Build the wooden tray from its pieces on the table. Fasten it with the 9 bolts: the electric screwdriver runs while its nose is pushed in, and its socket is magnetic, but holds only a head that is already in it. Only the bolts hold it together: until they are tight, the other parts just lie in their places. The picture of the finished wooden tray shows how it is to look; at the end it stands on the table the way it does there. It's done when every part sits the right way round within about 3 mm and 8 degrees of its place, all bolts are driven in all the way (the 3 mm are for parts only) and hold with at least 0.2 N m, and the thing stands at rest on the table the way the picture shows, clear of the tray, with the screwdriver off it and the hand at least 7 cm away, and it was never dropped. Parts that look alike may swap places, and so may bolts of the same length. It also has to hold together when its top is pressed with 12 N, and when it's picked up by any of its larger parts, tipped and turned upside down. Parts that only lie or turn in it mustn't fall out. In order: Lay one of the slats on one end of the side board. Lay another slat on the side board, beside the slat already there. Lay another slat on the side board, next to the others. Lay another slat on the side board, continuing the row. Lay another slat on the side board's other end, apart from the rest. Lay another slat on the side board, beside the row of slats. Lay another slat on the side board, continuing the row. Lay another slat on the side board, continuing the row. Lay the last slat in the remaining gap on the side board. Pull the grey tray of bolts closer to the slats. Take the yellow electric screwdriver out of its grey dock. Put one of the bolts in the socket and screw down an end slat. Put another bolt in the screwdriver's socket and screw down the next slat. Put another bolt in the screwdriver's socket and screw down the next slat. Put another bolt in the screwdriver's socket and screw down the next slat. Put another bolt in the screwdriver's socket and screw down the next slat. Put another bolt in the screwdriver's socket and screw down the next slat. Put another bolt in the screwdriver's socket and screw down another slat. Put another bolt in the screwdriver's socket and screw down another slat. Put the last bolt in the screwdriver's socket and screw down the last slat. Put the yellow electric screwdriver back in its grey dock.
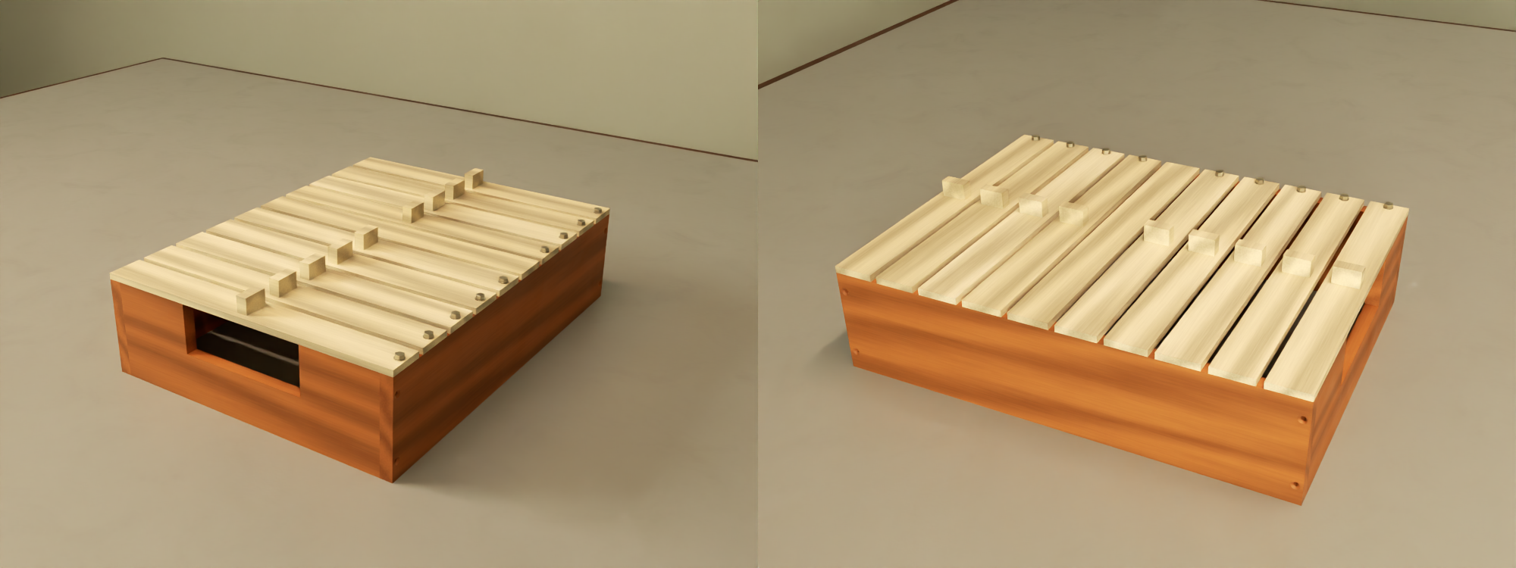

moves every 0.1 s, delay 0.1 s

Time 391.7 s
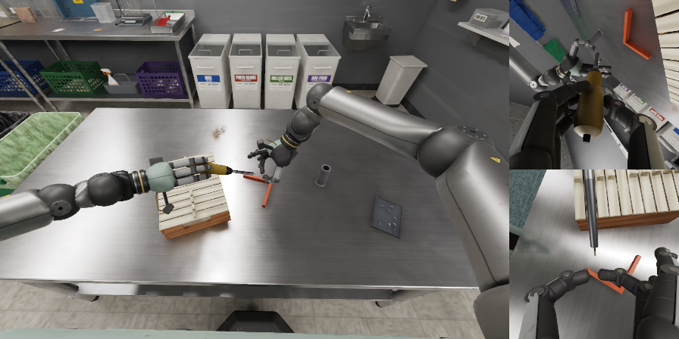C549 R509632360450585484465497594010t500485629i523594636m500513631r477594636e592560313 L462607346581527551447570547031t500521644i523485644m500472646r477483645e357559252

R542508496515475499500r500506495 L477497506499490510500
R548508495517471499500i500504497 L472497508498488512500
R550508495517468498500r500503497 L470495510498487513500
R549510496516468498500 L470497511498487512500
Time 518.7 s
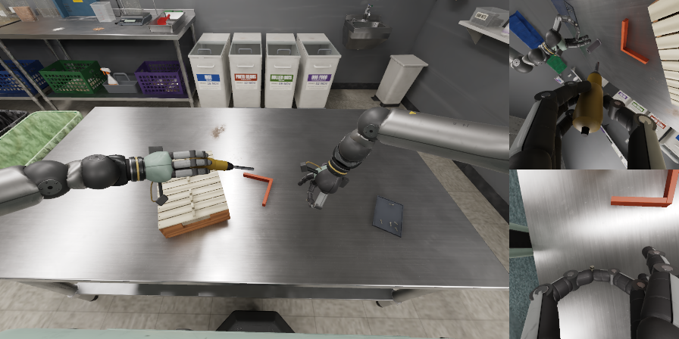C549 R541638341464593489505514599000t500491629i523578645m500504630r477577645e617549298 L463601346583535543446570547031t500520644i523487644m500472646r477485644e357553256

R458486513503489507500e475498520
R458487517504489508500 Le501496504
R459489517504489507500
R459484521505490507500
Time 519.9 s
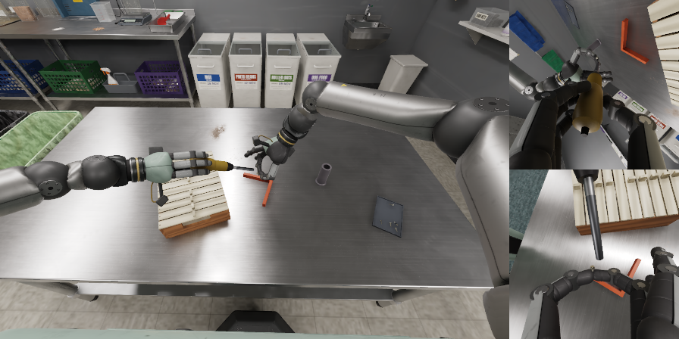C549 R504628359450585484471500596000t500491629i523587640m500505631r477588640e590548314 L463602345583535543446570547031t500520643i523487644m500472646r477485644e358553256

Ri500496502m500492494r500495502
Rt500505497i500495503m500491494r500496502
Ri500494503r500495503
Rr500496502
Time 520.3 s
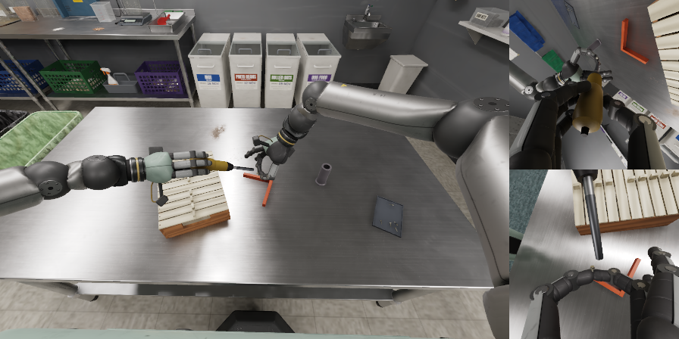C549 R504628359449585484471500596000t500491629i523582643m500505630r477583643e590548314 L463602345583535543446570547031t500520643i523487644m500472646r477485644e358553256

Ri500496502r500496502
Rr500497501
hold
hold
hold
Ri500499500
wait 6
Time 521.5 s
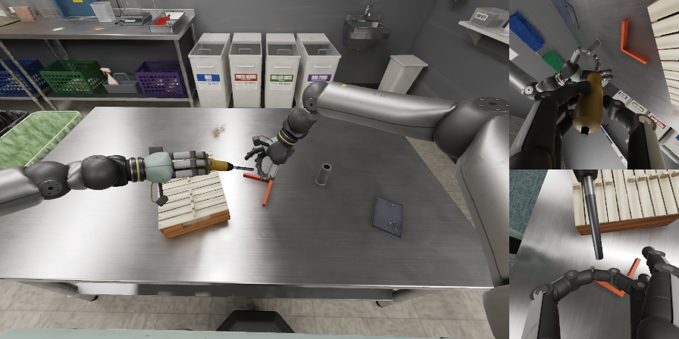C549 R504628359449585484471500596000t500491629i523577645m500505630r477578645e590548314 L463602345583535543446570547031t500520643i523487644m500472646r477485644e358553257

L502499498
L503500496
L505502494
L506502493
L506502494
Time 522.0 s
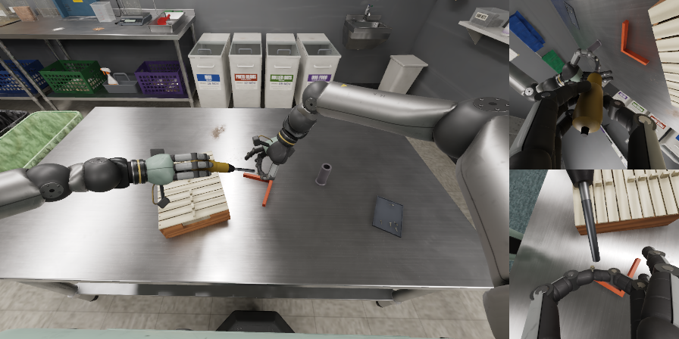C549 R504628359449585484471500596000t500491629i523577645m500505630r477578645e590548314 L465604344583535543446570547031t500520643i523487644m500472646r477485644e358553257

R502498499 L505502497
L504502500
R501499499 L504502500
L505501500
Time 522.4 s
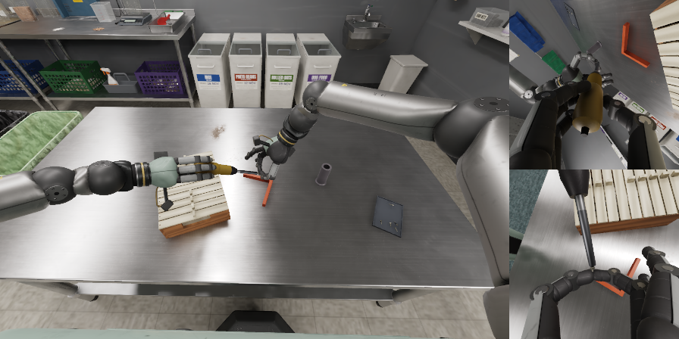C549 R504628359450585484471500596000t500491629i523577645m500505630r477578645e590548314 L466605344583535543446570547031t500520643i523487644m500472646r477485644e358554258

Rt500503499i500502500m500494496r500501500 L505501499
Rt500502499i500506498m500495497r500505498 L506502500
Ri500507497m500494496r500507497 L507503500
Rt500503498m500493495 L507503500
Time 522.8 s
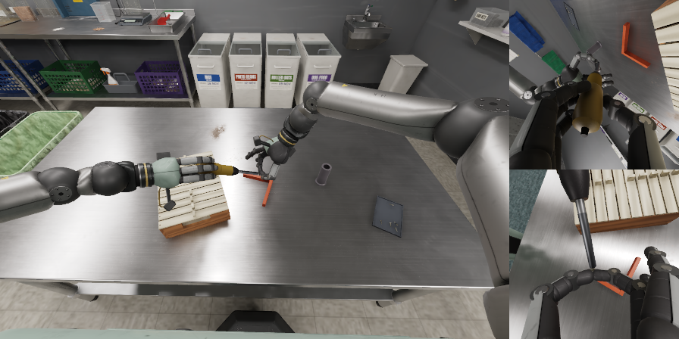C549 R505628359450585485471500596000t500491629i523582643m500505631r477582643e590548314 L468606344583535543446570548031t500520643i523487644m500472646r477485644e359554260

Rt500504498r500502499 L507502499r500506498
Ri500499500m500492494r500499500 L506501499
Rt500505497i500497501m500491495r500498501
Ri500496502r500496502
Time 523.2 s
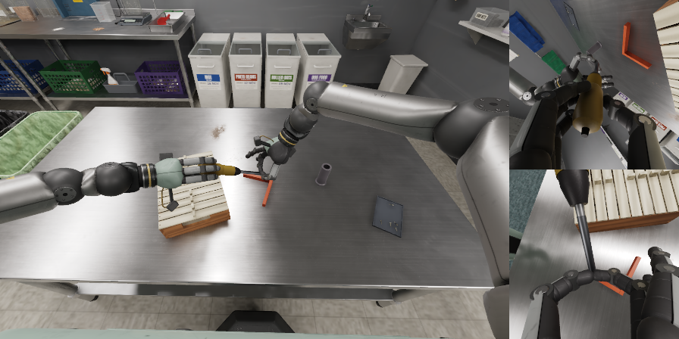C549 R505628359450585485471500596000t500491629i523583643m500504630r477583643e590548314 L469606344583535543446570548031t500520643i523487644m500472646r477485644e359554261

Rt500505497i500496502r500496502
Rm500491494r500496502 L504501499
hold
Rt500505498i500498501r500498501 L502499499
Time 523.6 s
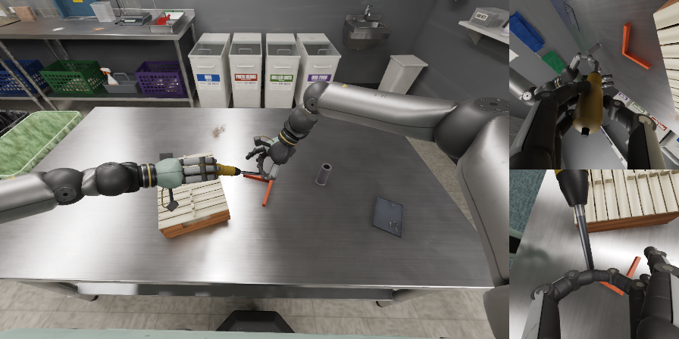C549 R505628359450585485471500596000t500492628i523579644m500503630r477579645e590548314 L469607344583535543446570547031t500520643i523487644m500472646r477485644e359554261

Rm500492495r500499500 L500497499
L499496498
hold
hold
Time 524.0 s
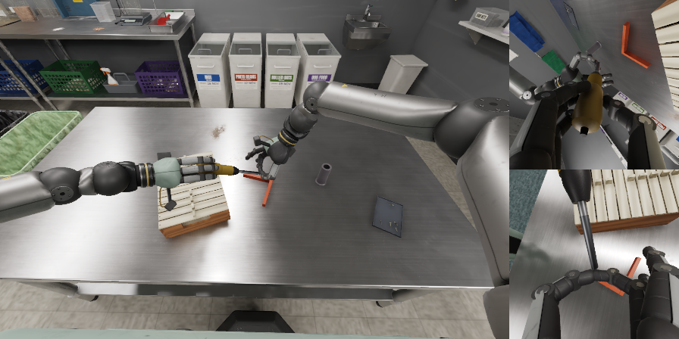C549 R505628359450585484471500596000t500493628i523578645m500503630r477578645e590548314 L468606344583535543446570547031t500520643i523487644m500472646r477485644e359554260

hold
Lm500530488
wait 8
Lr500505498
hold
hold
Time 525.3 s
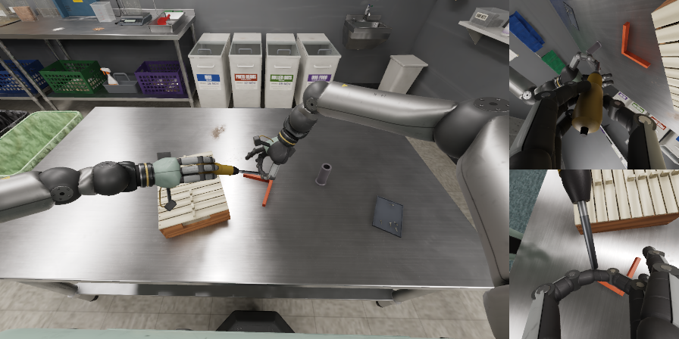C549 R505628359450585484471500596000t500493628i523578645m500503630r477578645e590548314 L468606344583535543446570547030t500520643i523487644m500472646r477485644e359554260

hold
hold
hold
hold
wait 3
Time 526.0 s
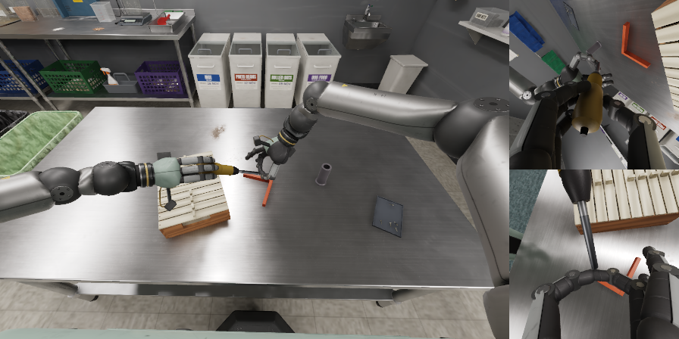C549 R505628359450585484471500596000t500493628i523578645m500503630r477578645e590548314 L468606344583535543446570547030t500520643i523487644m500472646r477485644e359554260

hold
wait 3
Rt500502498i500506497m500496496r500506498 L501498498
Rt500497500i500515491m500503499r500516491
Rt500493501i500517490m500509500r500518489 L501498498
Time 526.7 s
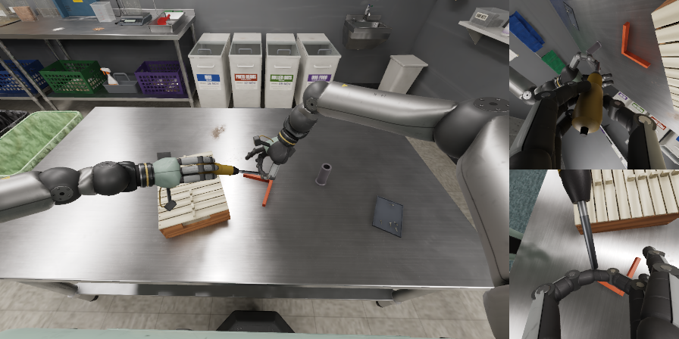C549 R504628359450585484471500596000t500493628i523581644m500504630r477582643e590548314 L467606344583535543446570547030t500520643i523487644m500472646r477485644e358554259

Rt500492501i500514491m500510501r500517488 L500498498
R501500499t500492501i500511492m500507501r500512491 L499497498
R502501499t500494501i500509493 L497495498
R505503500t500498500i500506495 L494494496
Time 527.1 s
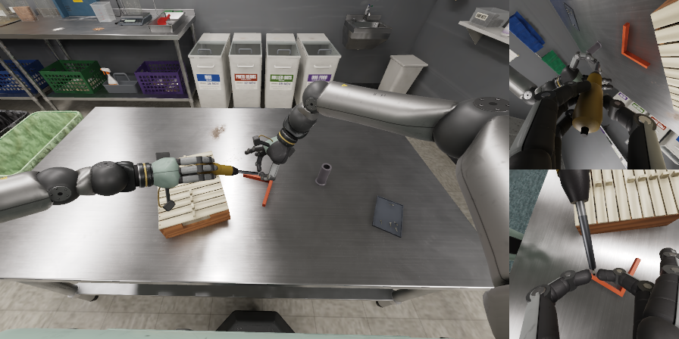C549 R504628359449585484471500596010t500485629i523598633m500513631r477601630e590548314 L467605344583535543446570547031t500520643i523487644m500472646r477485644e358554258

R508503501 L491493495
R510503500501498500500t500501500 L492494497499499501500
R512503499503496500500 L493496499499498502500
R521504498506491499500 L490497500498494505500
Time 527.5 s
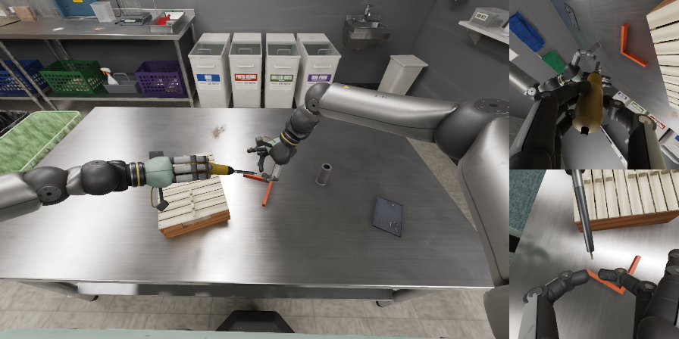C549 R507630360450585484469499595011t500484629i523603629m500513631r477603629e591549314 L463603343582536543445569546031t500520643i523487644m500472646r477485644e357553254

R532506497509486499500 L486498499496491508500r500505499
R540507496511482498500 L482497499495489510500
R545509496512479498500 L479498499495487511500
R548509497513478498500e517487491 L478498500495486512500r500505498
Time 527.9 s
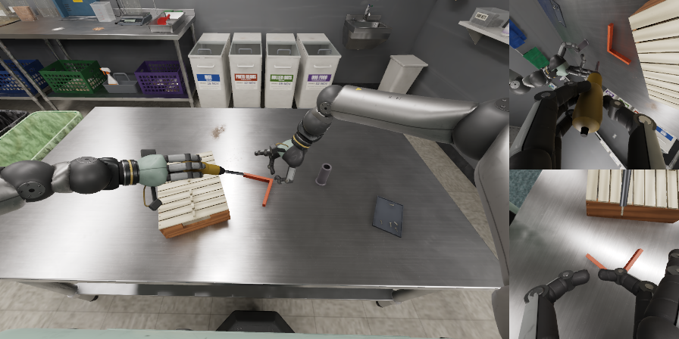C549 R521633359455588486448487585011t500485629i523603629m500513631r477603629e599546310 L456604343570549551431564534031t500520643i523487644m500472646r477485645e356552249

R551509497513478497500 L478497500495486512500e500495500
R550510496512477497500e515489490 L479496501495486512500
R550512495511476497500 L478499500495485512500
R548508498511476497500 L478495501496484512500
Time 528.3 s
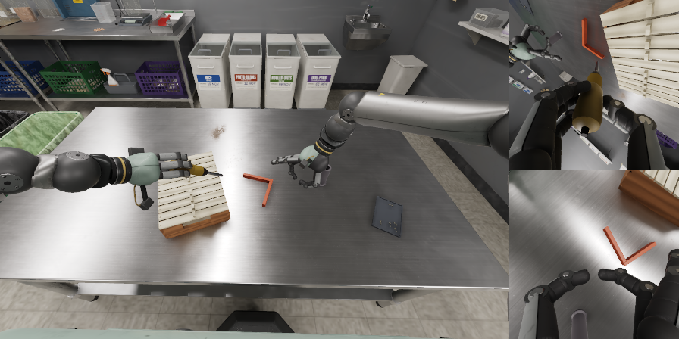C549 R543639358463592489423476559011t500485629i523603629m500513631r477603629e607541305 L445604344548564560415552512031t500520643i523487644m500472646r477485645e356550250

R549510497510477496500 L476498500496484513500
R550508497510476496500 L477498500496484513500
R552510494510475496500e515503488 L478498500496484512500
R553510494509474496500e516508488 L478498501497484512500e512485535
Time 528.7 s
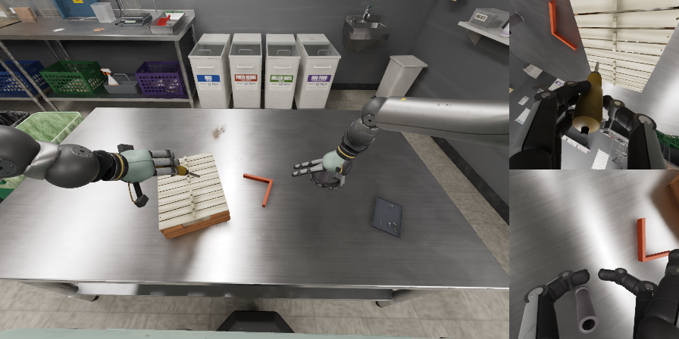C549 R564643357471595491406474524011t500485629i523603629m500513631r477603629e614540300 L434605345521574564407536488031t500520643i523487644m500472646r477485645e358546259

R554510495508474495500e515510489 L478498501497485512500
R551509497508475495500e512508490 L479498500498485512500e517478536
R548511495507475495500e511509491 L479500499498485512500
R549510496507474495500e510510491 L482501500499487510500e520477532
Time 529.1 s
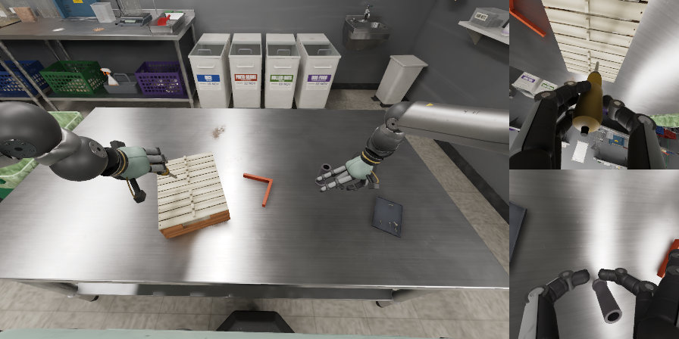C549 R587647356480598494403479484011t500485629i523603629m500513631r477603629e620543294 L424604345494578562408519466031t500520643i523486644m500472646r477485645e364538272

R549509497506474495500 L487505500499490508500e519477525
R549509496506475495500e508508492 L491505500499494505500e515482517
R547509496505475495500e508510492 L496504499499497503500i500504499
R547509495504475495500 L498503498e505495505
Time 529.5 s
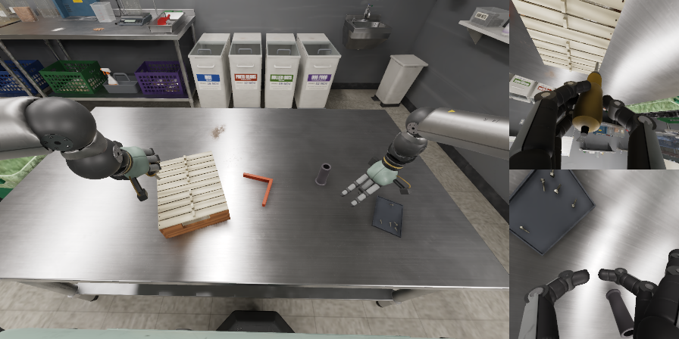C549 R608652354488599497415488448011t500485629i523603629m500513631r477603629e625547290 L418606346478578559411510455031t500519643i523486644m500471646r477485645e369532279

R546508496504475494500e505510495 L499501498
R542508498504477494500
R539513496502480495500
R528514499502484496500
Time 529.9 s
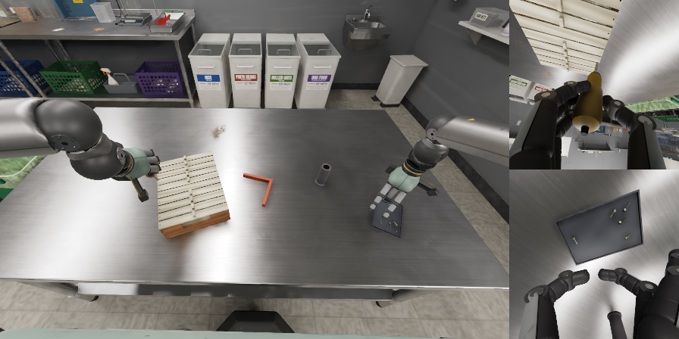C549 R627656353497600499438497422011t500485629i523603629m500513631r477603629e626550288 L418607346477578559411509455031t500519643i523486644m500471646r477485645e370530280

R517516499501490498500e497514503
R508514499501495499500 Le501501501
R503510498e498512502
hold
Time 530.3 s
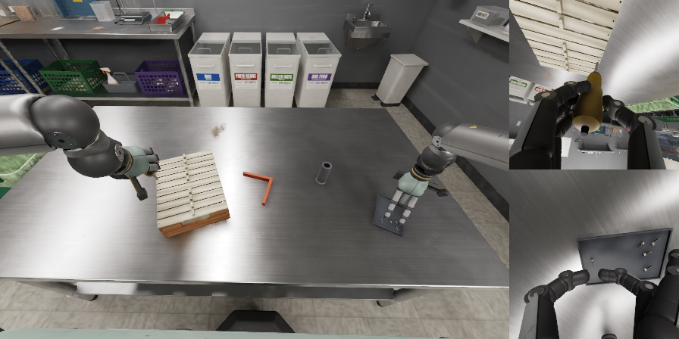C549 R634662353500600500449500414011t500485629i523603629m500513631r477603629e626553288 L418606346478578559411509455031t500519643i523486644m500471646r477485645e370529279

R500503497
hold
hold
hold
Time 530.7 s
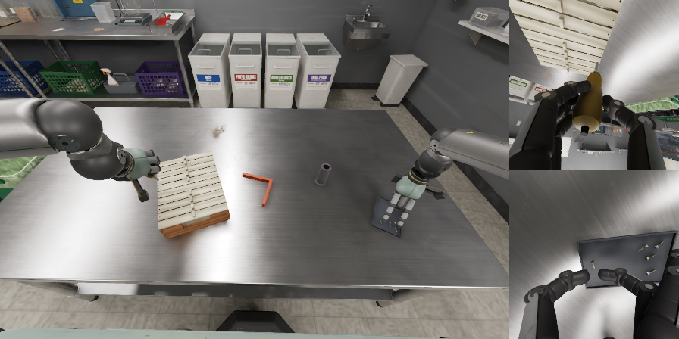C549 R634664353500600500449500414011t500485629i523603629m500513631r477603629e626555288 L418607346478578559411509455031t500519643i523486644m500471646r477485645e370530279

R499499499
hold
hold
Lt500475488
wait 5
Li500504498
hold
hold
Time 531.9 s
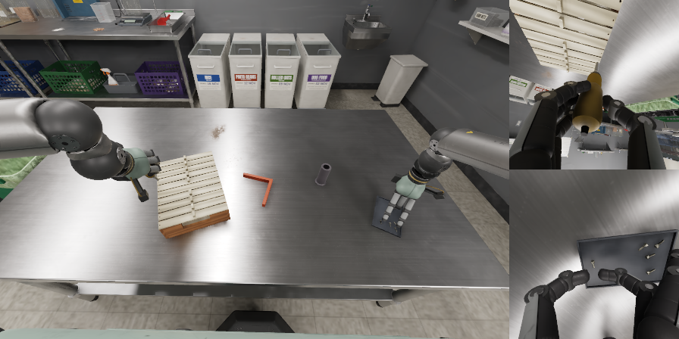C549 R634664353500600500449500414011t500485629i523603629m500513631r477603629e626555288 L418607346478578559411509455031t500519643i523486644m500471646r477485645e370530279

hold
hold
hold
L500499497
L500500495
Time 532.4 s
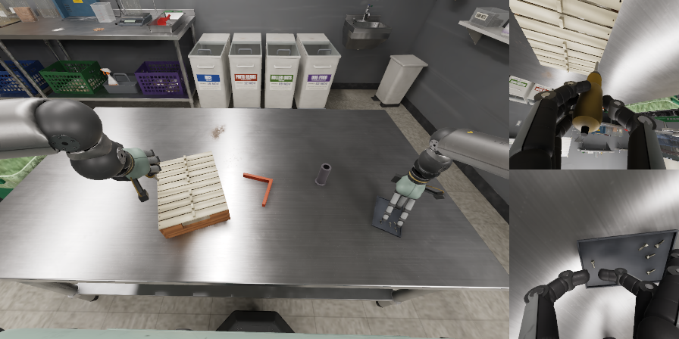C549 R634664353500600500449500414011t500485629i523603629m500513631r477603629e626555288 L418607346478578559411509455031t500519643i523486644m500471646r477485645e370530279

L500501494r500504499e502495500
L499502496
L499502499e502496501
L498503500
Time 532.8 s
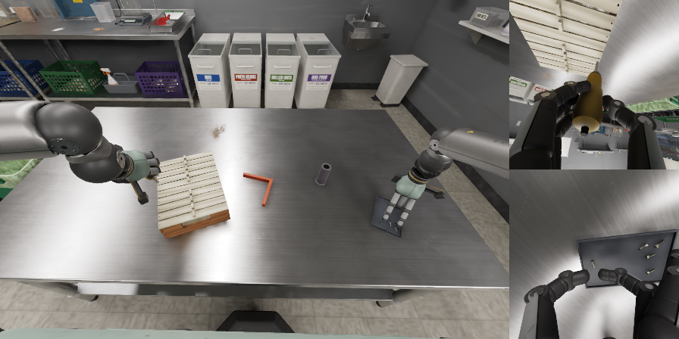C549 R634663353500600500449500414011t500485629i523603629m500513631r477603629e626555288 L418608344478578559411509455031t500519643i523486644m500471646r477485645e370528279

L499502500r500505498
L499502500
L499501500
L499501500
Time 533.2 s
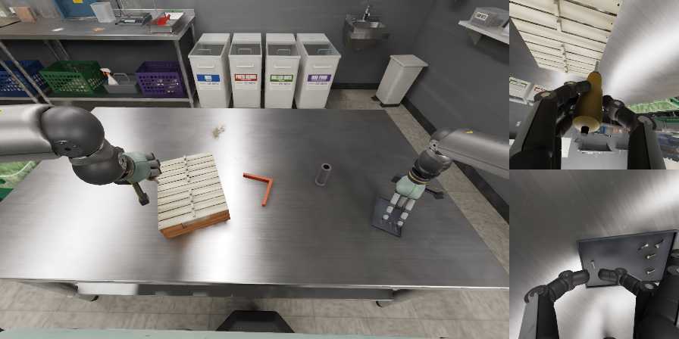C549 R634664353500600500449500414011t500485629i523603629m500513631r477603629e626555288 L418610345478578559411509455031t500519643i523486644m500471646r477485645e370529279

hold
L499501500r500504499
hold
L499501499
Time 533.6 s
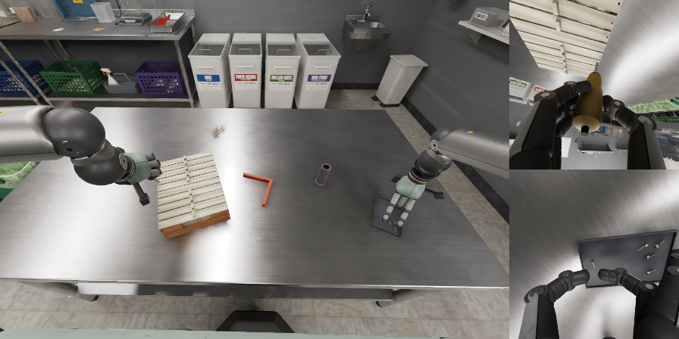C549 R634664354500600500449500414011t500485629i523603629m500513631r477603629e626555288 L417611346477578559411509455030t500519643i523486644m500471646r477485645e370530280

L499502500
hold
hold
hold
hold
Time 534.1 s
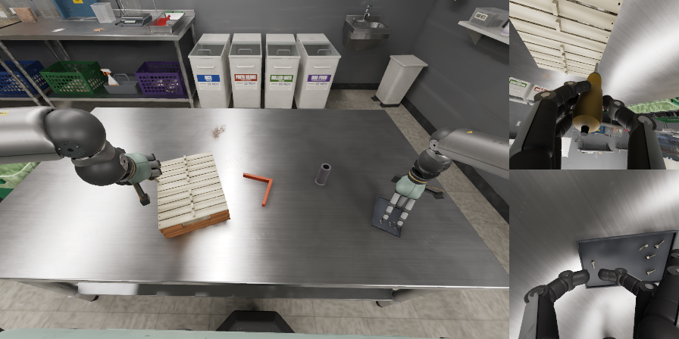C549 R634664354500600500449500414011t500485629i523603629m500513631r477603629e626555289 L417611346478577559411509455030t500519643i523486644m500471646r477485645e370530280

hold
hold
hold
hold
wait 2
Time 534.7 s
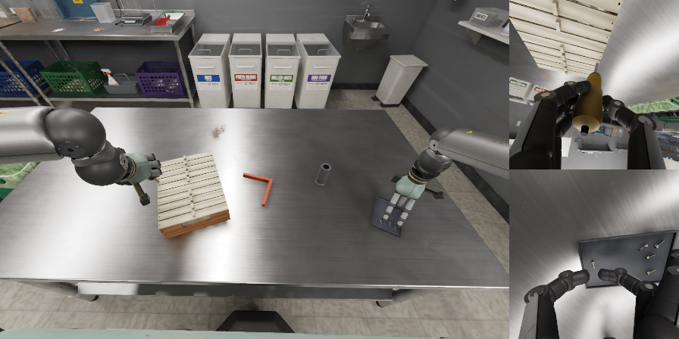C549 R634664354500600500449500414011t500485629i523603629m500513631r477603629e626555289 L417611346478577559411509455030t500519643i523486644m500471646r477485645e370530280

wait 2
L499499499
L499497498
L500494498
L501490498e504490500
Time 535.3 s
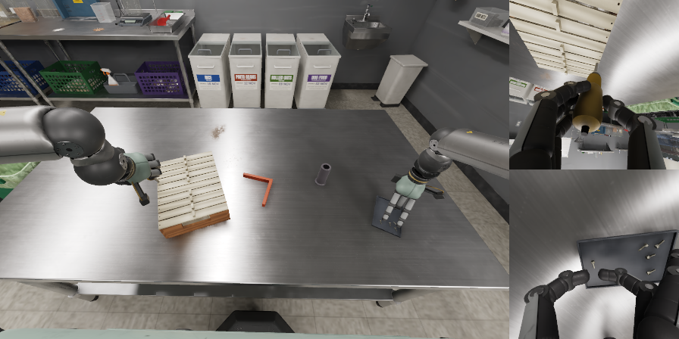C549 R634664354500600500449500414011t500485629i523603629m500513631r477603629e626555288 L417610345478578559411509455031t500519643i523486644m500471646r477485645e370529279

L501487499
L500488500e504488500
L500492500
L500496499500500501500
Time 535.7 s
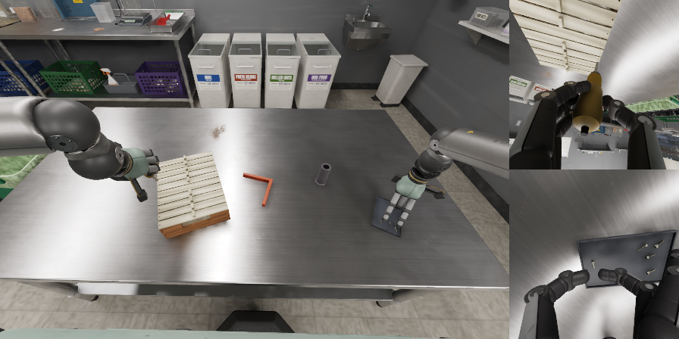C549 R634664354500600500449500414011t500485629i523603629m500513631r477603629e626555289 L418607346477578559411509455031t500519643i523486644m500471646r477485645e370525279

hold
hold
hold
hold
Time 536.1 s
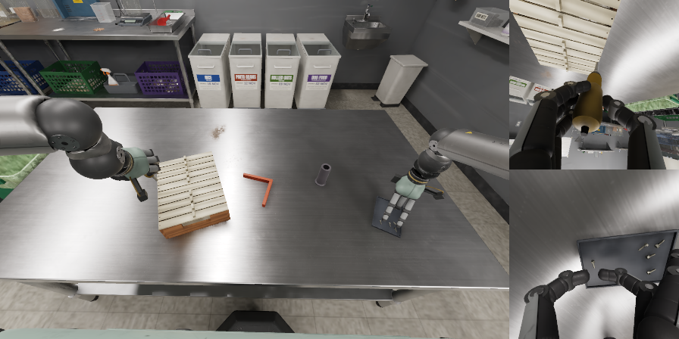C549 R634664353500600500449500414011t500485629i523603629m500513631r477603629e626555288 L418606345477578559411508455031t500519643i523486644m500471646r477485645e371525279

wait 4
Lr500505498
hold
hold
hold
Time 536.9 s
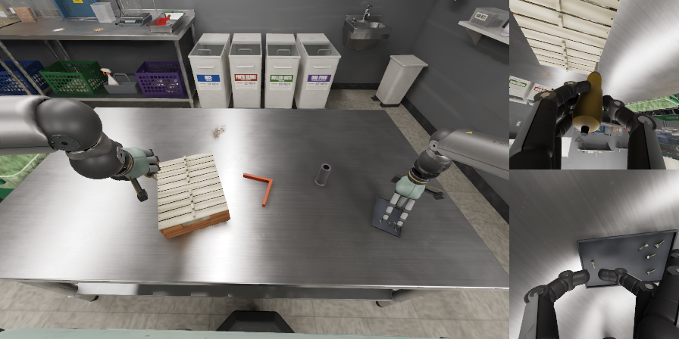C549 R634664353500600500449500414011t500485629i523603629m500513631r477603629e626555288 L418606346477578559411508455031t500519643i523486644m500471646r477485645e371525279

hold
Li500504499
hold
hold
L500501497
